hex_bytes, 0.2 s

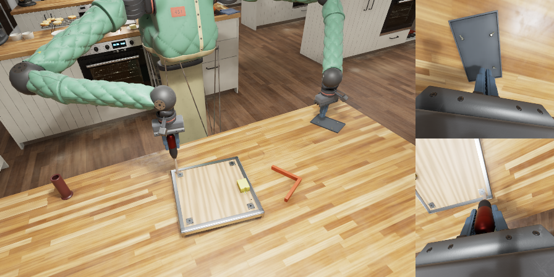R -180 631 740, -1 100 -1, -98 -1 -20, 32. L 546 776 1097, 0 100 0, -92 0 -39, 2. Base. Camera 821, -4 63 77, 100 7 0

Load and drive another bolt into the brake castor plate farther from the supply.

8008048028017F67F7FF5800800800800800800FFF800800800
